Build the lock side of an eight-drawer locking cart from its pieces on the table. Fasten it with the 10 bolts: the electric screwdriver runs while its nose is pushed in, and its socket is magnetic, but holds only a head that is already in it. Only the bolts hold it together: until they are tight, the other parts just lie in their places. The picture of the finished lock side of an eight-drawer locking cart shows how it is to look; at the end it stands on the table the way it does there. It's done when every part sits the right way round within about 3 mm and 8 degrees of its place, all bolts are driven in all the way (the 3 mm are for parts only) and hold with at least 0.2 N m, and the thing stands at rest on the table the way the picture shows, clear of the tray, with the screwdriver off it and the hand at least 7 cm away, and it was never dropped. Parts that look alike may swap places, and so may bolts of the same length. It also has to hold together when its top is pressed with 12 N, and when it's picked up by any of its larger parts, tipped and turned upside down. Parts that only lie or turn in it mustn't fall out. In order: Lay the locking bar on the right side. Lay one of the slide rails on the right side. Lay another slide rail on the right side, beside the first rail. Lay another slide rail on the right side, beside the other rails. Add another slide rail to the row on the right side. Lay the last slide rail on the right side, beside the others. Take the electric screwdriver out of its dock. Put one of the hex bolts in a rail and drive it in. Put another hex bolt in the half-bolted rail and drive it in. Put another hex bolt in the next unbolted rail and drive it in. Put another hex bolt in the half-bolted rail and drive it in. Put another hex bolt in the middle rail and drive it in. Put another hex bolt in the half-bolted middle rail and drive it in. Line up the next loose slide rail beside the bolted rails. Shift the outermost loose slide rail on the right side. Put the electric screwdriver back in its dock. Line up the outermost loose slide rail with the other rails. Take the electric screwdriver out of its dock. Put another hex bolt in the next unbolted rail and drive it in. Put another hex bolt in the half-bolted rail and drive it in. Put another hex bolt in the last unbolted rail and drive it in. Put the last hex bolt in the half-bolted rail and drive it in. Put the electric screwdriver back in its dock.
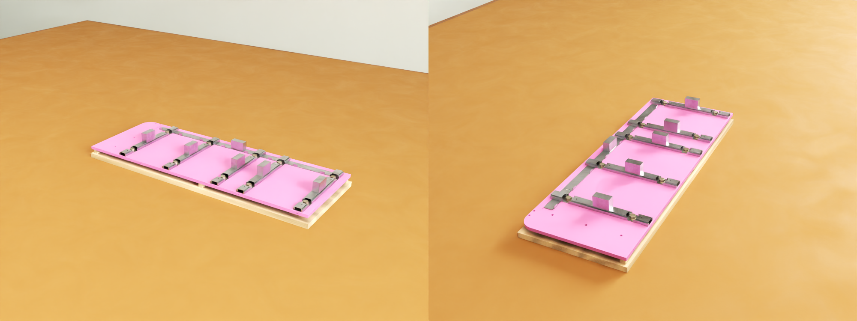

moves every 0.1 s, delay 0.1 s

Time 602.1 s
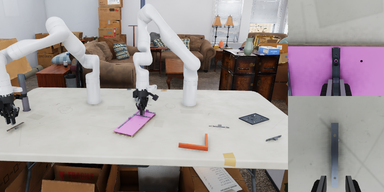C519 R331633528500600500595500468026e397519550 L501638569499600500459500409007e507501623

hold
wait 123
R500503499
R499512498
R498519498
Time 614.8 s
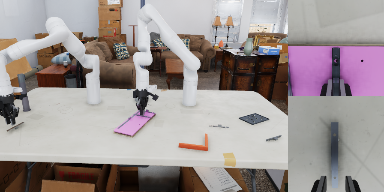C519 R331634528500600500595500468026e397519550 L501638569499600500459500409007e507501623

R498520499
R498514499
hold
hold
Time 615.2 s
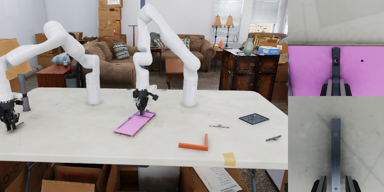C519 R330641527500600501595500468026e395523548 L501638569499600500459500409007e507501623

hold
R500500500500500500474
hold
hold
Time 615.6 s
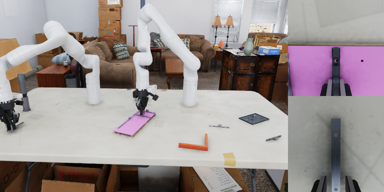C519 R330641527500600500595500468010e395523548 L501638569499600500459500409007e507501623

hold
hold
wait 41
R500499500 L500500500501500500515
R500488500 L500500500501500500512
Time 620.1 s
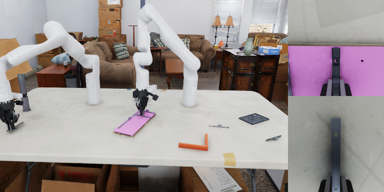C519 R330641527500600500595500468010e395524548 L501638569499600500459500409008e507501623

R501475500500499500500 L500501500500500500500
R506465500499495496500
R515465502500491492500
R525468503499488489500
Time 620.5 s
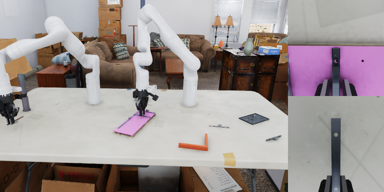C519 R332631528504600500596497473010e396518551 L501638569499600500459500409019e507501623

R536473502498486488500 L500498500
R542481504498485487500e502484512 L501489499
R545485505497485487500 L501479499500500501500
R548489505496486487500 L501476497500499506500
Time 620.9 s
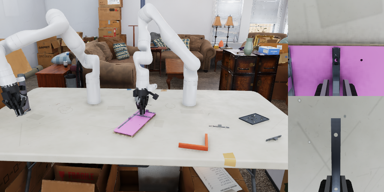C519 R347620529520598499598480493010e396510557 L502635569499600500459500409019e507500623

R548489504495486487500 L502480496501497512507
R547490503495486487500 L504483493502496516500
R546490503495486487500 L504483492502496517500
R545489503493487487500 L505484490502496517500
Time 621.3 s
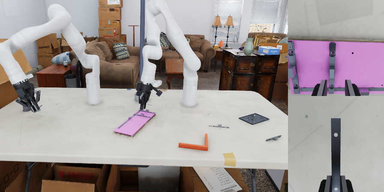C519 R369615531540592499590461518010e397502563 L503626567478598502464493407026e524488616

R545489503493487487500 L505485489502496518500e542483466
R545489503492487487500 L506485487502495518500e543486463
R547490503492487487500 L506484486503495518500e540491464
R546490504491488487500 L506485487503496518500
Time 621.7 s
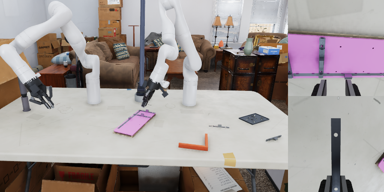C519 R386612532555584498578450536010e397499566 L505621562457590502471488405026e537483606

R546489505491489488500 L506485487503497518500
R545489506490489488500 L507487487504497518500
R545489506489489488500 L507488486504496519500
R545489505489490487500 L507488486504496519500
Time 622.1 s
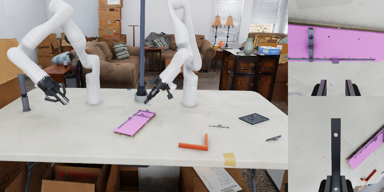C519 R405607534569573498561444556010e397496570 L508615557436577503479486403026e547483592

R546489504489491487500 L507487486504497518500
R547489503488491488500e503499500 L507487486505498518500
R547488503487491488500 L506488486505498519500
R547488504487492488500 L506487486505498519500
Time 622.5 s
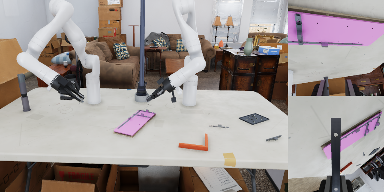C519 R427602536582557497539447575010e398495571 L511608550417555503488487402026e556492571

R545488504487493488500 L506486486505498518500
R545489504487493488500 L506486486505498518500
R546490505487494488500 L504486486506499519500
R547490506486495487500 L501486486506499519500
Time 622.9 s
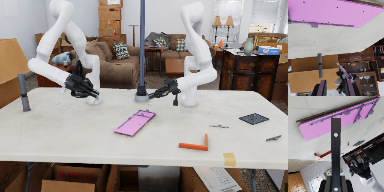C519 R447597538591541497522457587010e398496570 L513602544405532503494492401026e565502556

R547490505486495487500 L499487487506499519500
R546490504486496488500 L492491491506500518500
R545489504485496488500 L486495495505500517500
R544489503485497488500e508513484 L482498499504500513500e511527480
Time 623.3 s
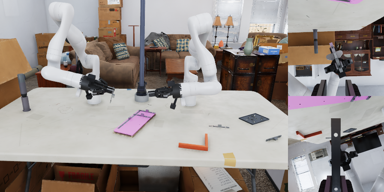C519 R466593540597523496510474596010e399500566 L510598540400507504495497400026e571515544

R545490503485498488500 L484500499503499508500
R543493502486499488500 L490499501
R540497501487499489500
R533499500490500492500 L499500501500500501500
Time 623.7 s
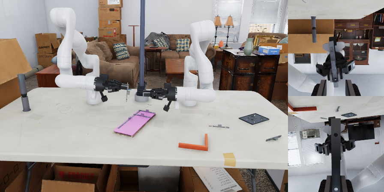C519 R484589541600505497504493600010e403507557 L506597540400500503497500400026e573519541

R526500499493500495500
R514501499496501497500
hold
hold
